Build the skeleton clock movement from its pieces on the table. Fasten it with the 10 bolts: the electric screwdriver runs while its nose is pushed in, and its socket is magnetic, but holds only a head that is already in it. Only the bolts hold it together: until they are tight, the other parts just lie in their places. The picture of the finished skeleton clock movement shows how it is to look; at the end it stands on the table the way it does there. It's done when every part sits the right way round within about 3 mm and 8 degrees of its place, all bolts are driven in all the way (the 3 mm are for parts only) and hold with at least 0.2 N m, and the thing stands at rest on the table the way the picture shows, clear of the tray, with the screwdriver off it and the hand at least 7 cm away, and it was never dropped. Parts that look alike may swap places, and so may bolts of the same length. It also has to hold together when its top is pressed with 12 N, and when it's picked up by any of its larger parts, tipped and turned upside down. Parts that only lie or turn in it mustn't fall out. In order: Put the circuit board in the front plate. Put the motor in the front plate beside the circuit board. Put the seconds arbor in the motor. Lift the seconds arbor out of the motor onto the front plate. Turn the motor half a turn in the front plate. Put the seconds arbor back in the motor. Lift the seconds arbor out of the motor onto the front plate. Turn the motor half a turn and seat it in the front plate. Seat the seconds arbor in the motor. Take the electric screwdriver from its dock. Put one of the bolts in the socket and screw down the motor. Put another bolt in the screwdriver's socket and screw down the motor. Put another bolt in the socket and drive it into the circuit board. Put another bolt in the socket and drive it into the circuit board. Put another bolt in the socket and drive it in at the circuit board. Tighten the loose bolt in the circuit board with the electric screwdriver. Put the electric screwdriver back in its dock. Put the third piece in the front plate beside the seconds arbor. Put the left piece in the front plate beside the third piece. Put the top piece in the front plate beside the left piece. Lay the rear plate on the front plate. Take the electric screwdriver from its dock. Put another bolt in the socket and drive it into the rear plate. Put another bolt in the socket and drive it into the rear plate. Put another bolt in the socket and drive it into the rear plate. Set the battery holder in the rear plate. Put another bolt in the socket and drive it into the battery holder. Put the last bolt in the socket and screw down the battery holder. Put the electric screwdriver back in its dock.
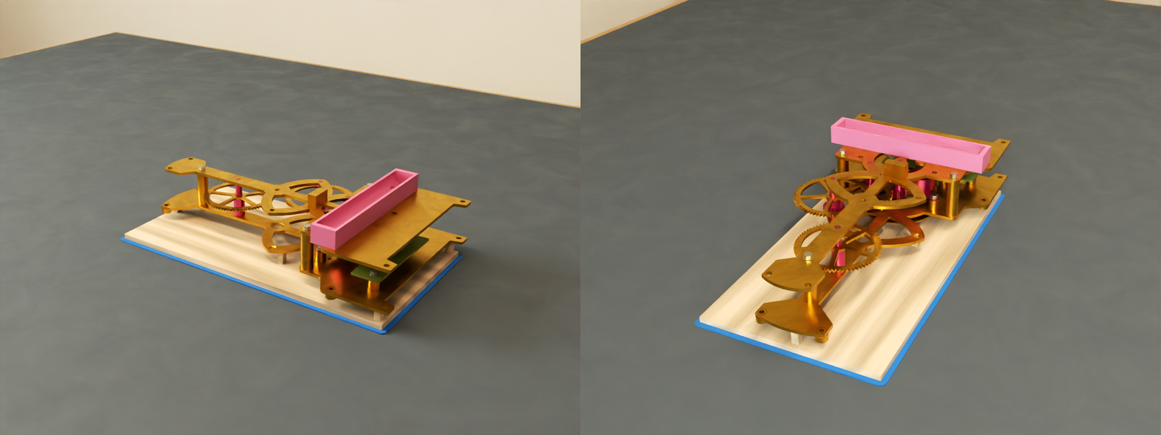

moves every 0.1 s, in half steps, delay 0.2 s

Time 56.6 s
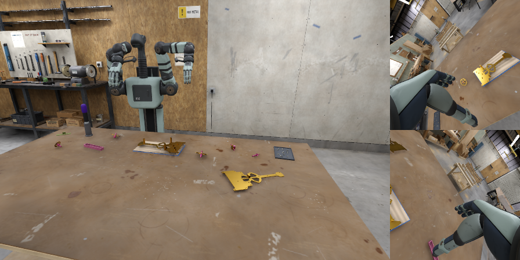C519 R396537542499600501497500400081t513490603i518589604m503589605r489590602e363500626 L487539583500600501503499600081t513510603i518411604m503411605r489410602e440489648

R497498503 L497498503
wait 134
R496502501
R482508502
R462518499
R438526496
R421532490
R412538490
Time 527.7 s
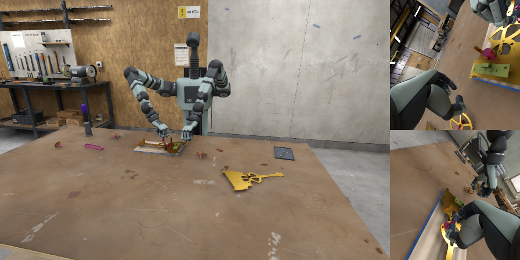C519 R452616543500600500588500452000t514530590i516545592m505537556r492535550e397528601 L490612516506598480562512577008t515475591i515446592m505464562r492466555e532518586

R508492494
R517496486
R525498477
R531498471
R532496467
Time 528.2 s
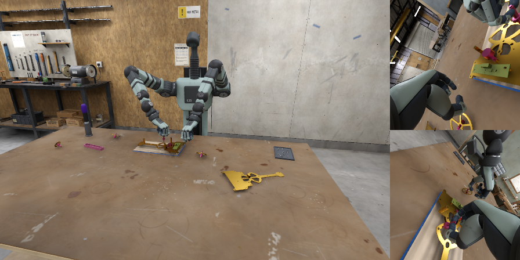C519 R455615539500600500588500452000t514530590i516545592m505537556r492535550e400527599 L490612516506598480562512577008t515475591i515446592m505464562r492466555e532518586

R529496467
R524498475
R517502486
R508506494
R503508500
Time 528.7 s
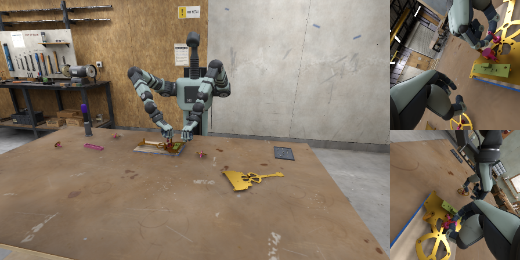C519 R461615532500600501588500452000t514530590i516545592m505537556r492535550e407528592 L490613516506598480562512577008t515475591i515446592m505464562r492466555e532518586

hold
hold
hold
hold
hold
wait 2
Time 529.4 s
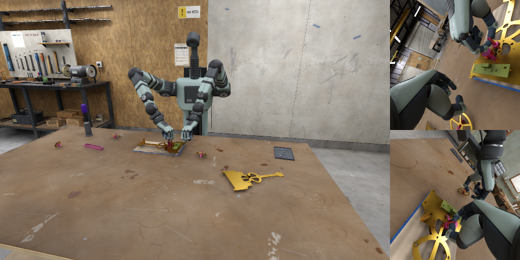C519 R462616531500600500588500452000t514530590i516545592m505537556r492535550e407529592 L490612516506598480562512577008t515475591i515446592m505464562r492466555e532518586

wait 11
R503500503499500499500
R504500501496500496500
R504500501494500494500
R504502501494500494500
R503502500494500494500i501497498
hold
hold
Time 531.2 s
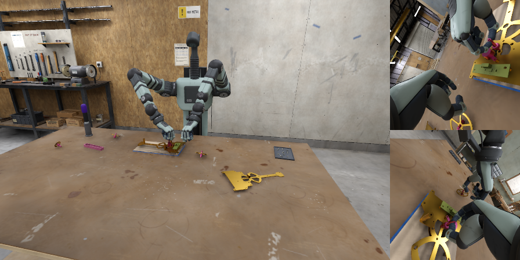C519 R463617531505600496588494452000t514530590i516545592m505537556r492535550e405531592 L490612516506598480562512577008t515475591i515446592m505464562r492466555e532518586

hold
hold
hold
Rt501503499
hold
hold
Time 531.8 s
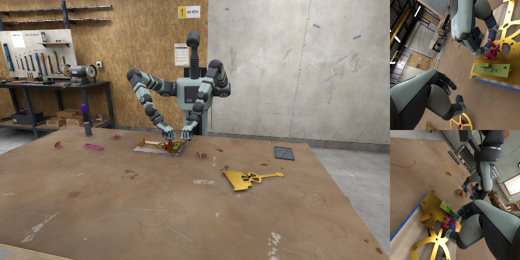C519 R463617531505600495588493453000t514530590i516545592m505537556r492535550e405531592 L490612516506598480562512577008t515475591i515446592m505464562r492466555e532518586

hold
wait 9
R500498500
hold
R499500501
hold
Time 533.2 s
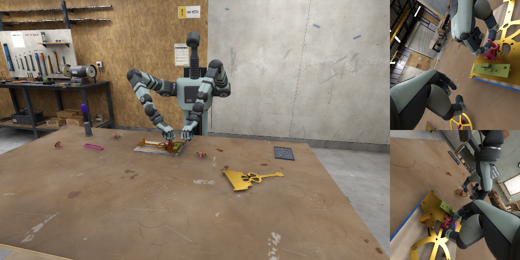C519 R462617531505600495588493453000t515530590i516545592m505537556r492535550e405531592 L490612516506598480562512577008t515475591i515446592m505464562r492466555e532518586

R501500501
hold
R503502503
hold
hold
R501498501
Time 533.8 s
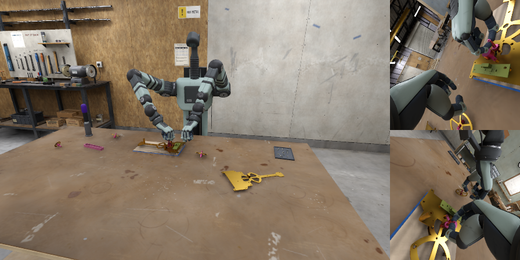C519 R462618531505600495588493453000t515530590i516545592m505537556r492535550e405532592 L490612516506598480562512577008t515475591i515446592m505464562r492466555e532518586

hold
hold
hold
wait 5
R504500501499500501500
R504502501497500503500
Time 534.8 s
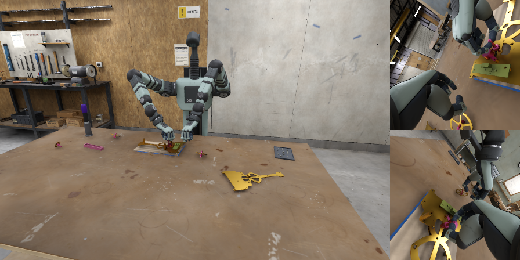C519 R462618531505600495588493453000t515530590i516545592m505537556r492535550e405532592 L490612516506598480562512577008t515475591i515446592m505464562r492466555e532518586

R501504501
R501502501499500501500
hold
R501498501
hold
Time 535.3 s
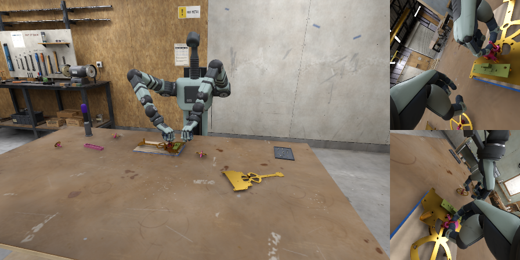C519 R463619530504600494588494453000t515530590i516545592m505537556r492535550e405532592 L490612516506598480562512577008t515475591i515446592m505464562r492466555e532518586

hold
hold
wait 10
Rt501503498
hold
hold
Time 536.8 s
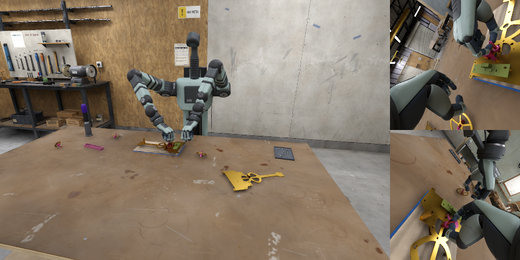C519 R462618530504600494588494453000t515530590i516545592m505537556r492535550e405532592 L490612516506598480562512577008t515475591i515446592m505464562r492466555e532518586

hold
hold
R503500503
Rt500503499
R503500503
hold
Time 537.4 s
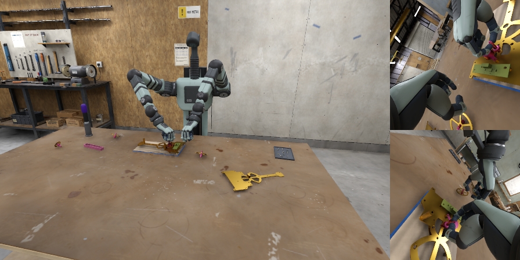C519 R463619530504600494588494453000t515530590i516545592m505537556r492535550e405532592 L490612516506598480562512577008t515475591i515446592m505464562r492466555e532518586

hold
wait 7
R501500501
hold
R501500501
hold
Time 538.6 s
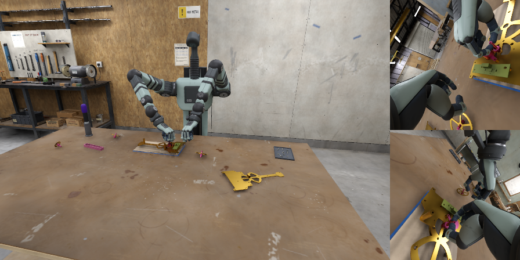C519 R463619530504600494588494453000t515530590i516545592m505537556r492535550e405532592 L490612516506598480562512577008t515475591i515446592m505464562r492466555e532518586

hold
R501500501
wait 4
Ri500498499
R501496501
R500494500500498500500
R501496501499488501500
R501498501499478501500
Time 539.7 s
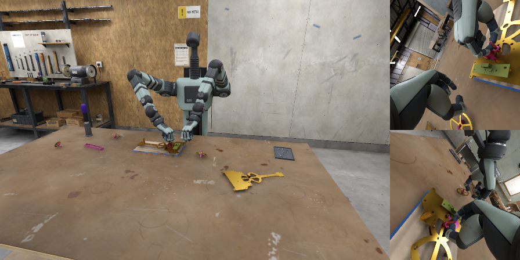C519 R463619530504600494588494453000t515530590i516545592m505537556r492535550e405532592 L490612516506598480562512577008t515475591i515446592m505464562r492466555e532518586

R503500503500484503500
R503502503
hold
R500500503
Re496510499
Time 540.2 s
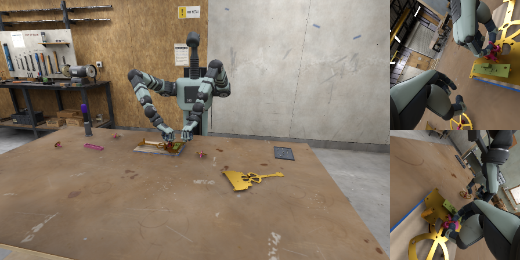C519 R463619530503600494593495462000t515530590i516545592m505537556r492535550e407532591 L490612516506598480562512577008t515475591i515446592m505464562r492466555e532518586

hold
Ri500497499
hold
hold
hold
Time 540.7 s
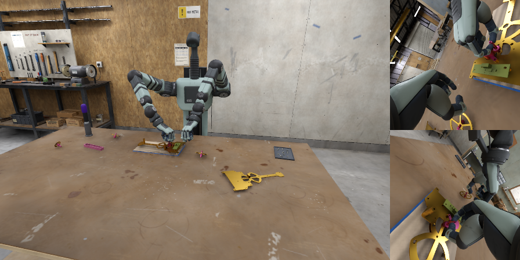C519 R462619530503600494593495462000t515530590i516545592m505537556r492535550e406533591 L490612516506598480562512577008t515475591i515446592m505464562r492466555e532518586

hold
hold
R501502504
hold
hold
hold
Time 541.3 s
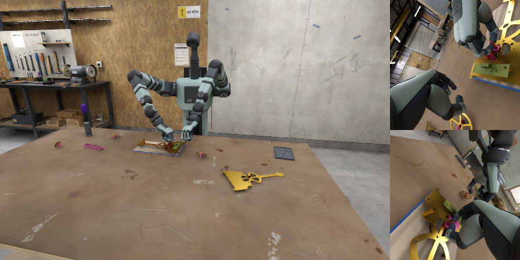C519 R462619531503600494593495462000t515530590i516545592m505537556r492535550e406533591 L490612516506598480562512577008t515475591i515446592m505464562r492466555e532518586

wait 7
R501498501
R501496501500494500500
R501496501500482500500
R501498501499478501500
R501500501
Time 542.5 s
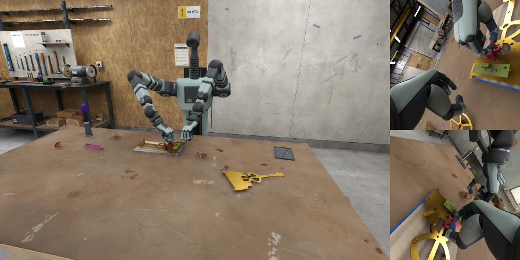C519 R462619531503600495595495468000t515530590i516545592m505537556r492535550e406533590 L490612516506598480562512577008t515475591i515446592m505464562r492466555e532518586

R501502501
hold
hold
hold
hold
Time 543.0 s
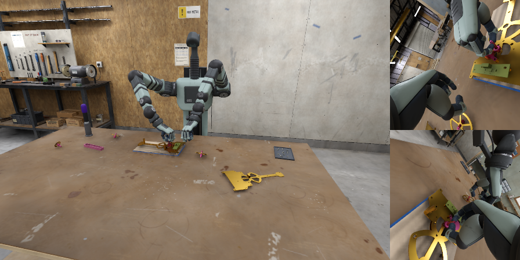C519 R462619531503600494596495473000t515530590i516545592m505537556r492535550e407533590 L490612517506598480562512577008t515475591i515446592m505464562r492466555e532518586

hold
hold
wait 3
R501498501
R501496501500496500500
R503496503500486500500
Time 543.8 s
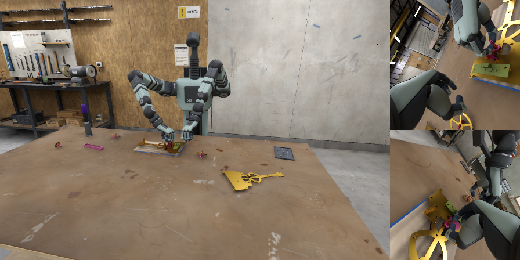C519 R462619531503600494596495473000t515530590i516545592m505537556r492535550e407533590 L490612516506598480562512577008t515475591i515446592m505464562r492466555e532518586

R504498501499478501500
R504500501t500503499
R504502501
R501500501500498500500
R501500501
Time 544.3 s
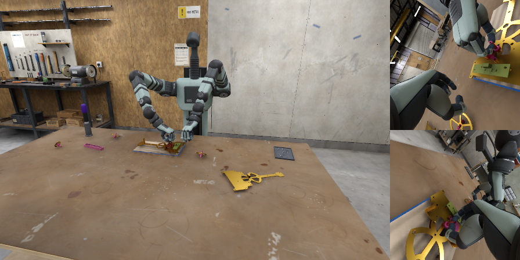C519 R463619531503600494599496484000t515530590i516545592m505537556r492535550e409533588 L490612516506598480562512577008t515475591i515446592m505464562r492466555e532518586

hold
hold
hold
hold
hold
hold
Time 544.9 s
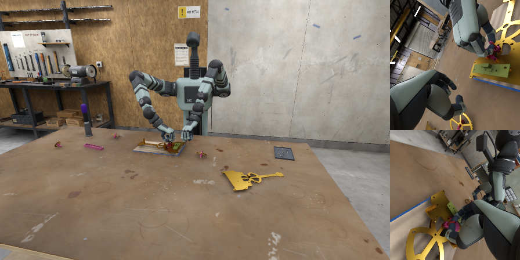C519 R463619531504600494599496484000t515530590i516545592m505537556r492535550e409533588 L490612516506598480562512577008t515475591i515446592m505464562r492466555e532518586

hold
R501496501
R501492501497498500500
R503492503494494500500
R503494503497488500500i501497498
R503498503499480501500
R501500501500476503500
R503498503500472503500
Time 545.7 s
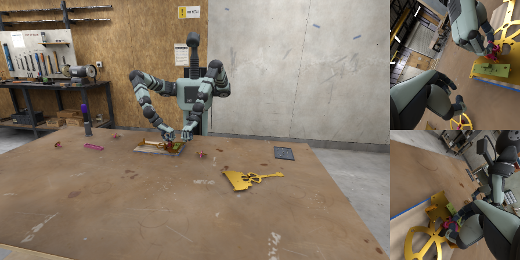C519 R463618531504600492600495491000t515530590i516545592m505537556r492535550e410533588 L490612516506598480562512577008t515475591i515446592m505464562r492466555e532518586

R503498503499470501500
R503498503499468501500
R503498503500466503500
R503498503500466503500
R503498503497466503500
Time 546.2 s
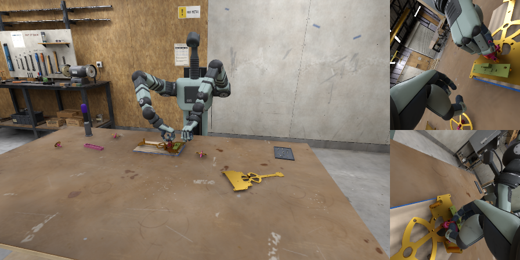C519 R463618531504600493598497519000t515530590i516545592m505537556r492535550e417534584 L490612516506598480562512577008t515475591i515446592m505464562r492466555e532518586

R503500503497468503500
R503498503500468503500
R501500504500468503500
R501500504500466503500
R501500504500466503500
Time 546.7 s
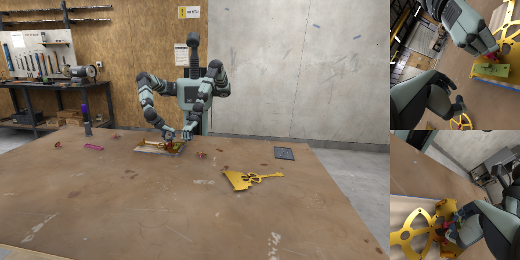C519 R463618531504600493586500551000t515530590i516545592m505537556r492535550e424536580 L490612516506598480562512577008t515475591i515446592m505464562r492466555e532518586

R503498503497468503500
R503498503497468503500
R501498501500468503500
R501500501500470503500
R501500504499474501500
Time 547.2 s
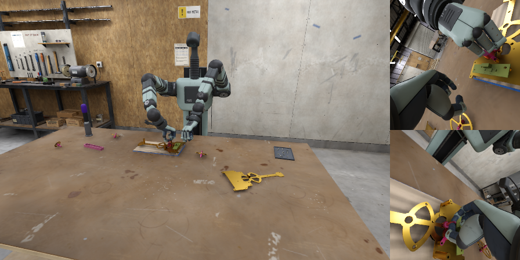C519 R463618531504600494566502575000t515530590i516545592m505537556r492535550e433538577 L490612516506598480562512577008t515475591i515446592m505464562r492466555e532518586

R501498504499480501500
R501498504500486503500
R501498501499488501500
R501500501500490500500
R503500503500492500500
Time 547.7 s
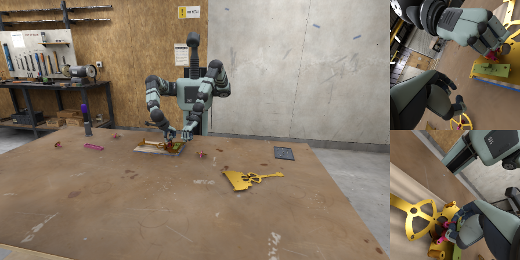C519 R463618531503600494553503585000t515530590i516545592m505537556r492535550e437539576 L490612516506598480562512577008t515475591i515446592m505464562r492466555e532518586

R501500504499494501500
R500498503
R500498503500498500500
hold
hold
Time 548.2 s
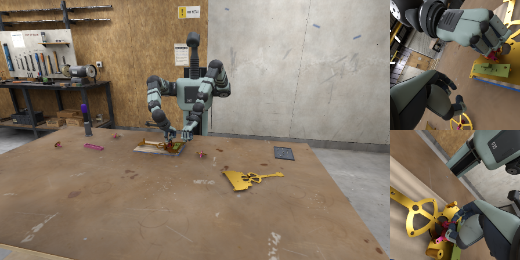C519 R464618531503600494548504588000t515530590i516545592m505537556r492535550e438540576 L490612516506598480562512577008t515475591i515446592m505464562r492466555e532518586

hold
hold
hold
hold
hold
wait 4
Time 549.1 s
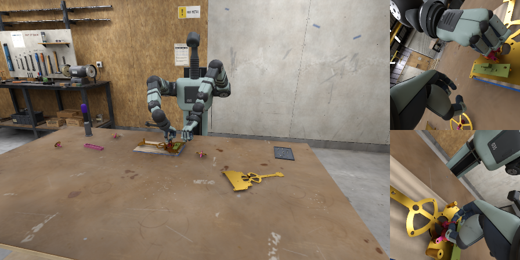C519 R464619531504600494547503588000t514530590i516545592m505537556r492535550e438540576 L490612516506598480562512577008t515475591i515446592m505464562r492466555e532518586

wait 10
Rt501503498
hold
hold
R501500504493500502500
R502500507489500503500i500498499
R502500507492500503500
hold
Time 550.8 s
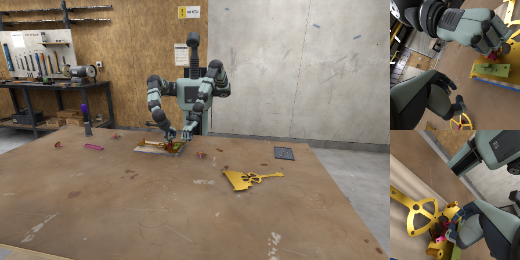C519 R464619532502599489547508588000t515530590i516545592m505537556r492535550e439537577 L490612516506598480562512577008t515475591i515446592m505464562r492466555e532518586

R501500501
Ri500497499
hold
hold
Rt500503499
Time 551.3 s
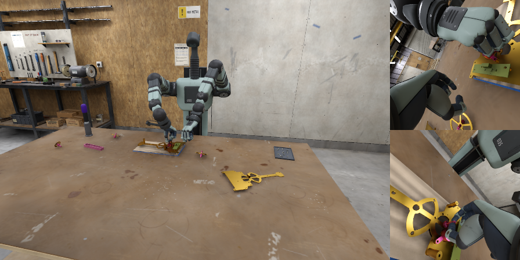C519 R464619532502599489547509588000t515530590i516545592m505537556r492535550e439536577 L490612516506598480562512577008t515475591i515446592m505464562r492466555e532518586

hold
hold
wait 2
R500498503
R500494503
R500494503499494501500
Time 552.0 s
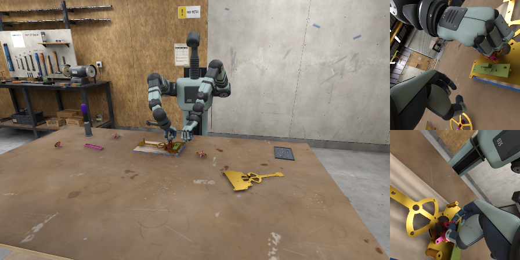C519 R464619532502599489547509588000t515530590i516545592m505537556r492535550e439536577 L490612516506598480562512577008t515475591i515446592m505464562r492466555e532518586

R500496503499482501500i501497498
R501500504499480501500
R501502504
R500502503500498500500
hold
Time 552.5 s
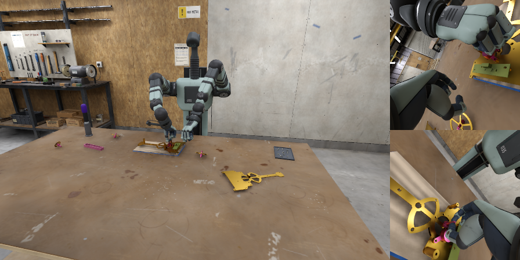C519 R464619532502599488538510592000t515530590i516545592m505537556r492535550e442536577 L490612516506598480562512577008t515475591i515446592m505464562r492466555e532518586

hold
R501498501
hold
hold
hold
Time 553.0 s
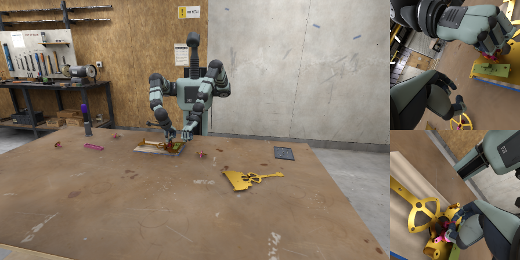C519 R463619532503599488538510592000t515530590i516545592m505537556r492535550e442536577 L490612516506598480562512577008t515475591i515446592m505464562r492466555e532518586

hold
hold
hold
R503500503
hold
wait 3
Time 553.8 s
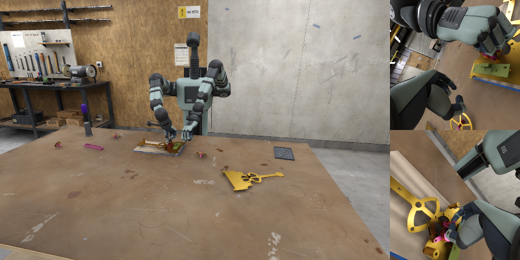C519 R464619532502599488538510592000t515530590i516545592m505537556r492535550e442536577 L490612516506598480562512577008t515475591i515446592m505464562r492466555e532518586

hold
Rt501502500
hold
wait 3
R500498503
R500496503500496500500
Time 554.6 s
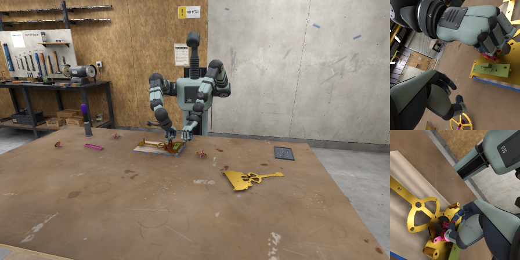C519 R464619532502599488538510592000t515530590i516545592m505537556r492535550e442536577 L490612516506598480562512577008t515475591i515446592m505464562r492466555e532518586

R499496504499486501500
R500498506499478501500t500503499
R501500504
R503500503500494500500
R501500501
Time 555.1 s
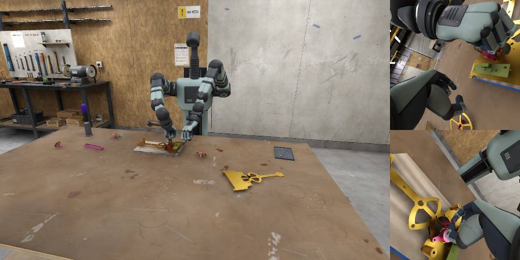C519 R464619532503599488527510596000t515530590i516545592m505537556r492535550e444536577 L490612516506598480562512577008t515475591i515446592m505464562r492466555e532518586

hold
Rt501503499
hold
hold
hold
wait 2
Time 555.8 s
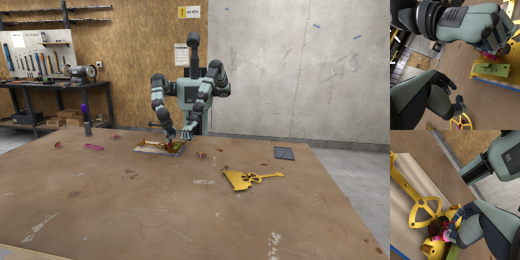C519 R464619532503599488527510596000t515530590i516545592m505537556r492535550e444537576 L490612516506598480562512577008t515475591i515446592m505464562r492466555e532518586

hold
R500500503
hold
R500502500
hold
R500500503
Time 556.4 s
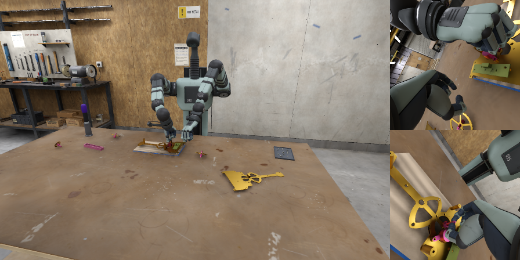C519 R463619532503599488527510596000t515530590i516545592m505537556r492535550e444537576 L490612516506598480562512577008t515475591i515446592m505464562r492466555e532518586

hold
hold
R501500501
hold
hold
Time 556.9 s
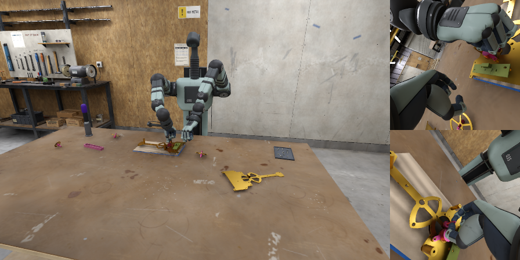C519 R463619532503599488527510596000t515530590i516545592m505537556r492535550e444537576 L490612516506598480562512577008t515475591i515446592m505464562r492466555e532518586

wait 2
R500498503
R500498503500496500500
R501498501499484501500
R501498501500478503500
R500500503
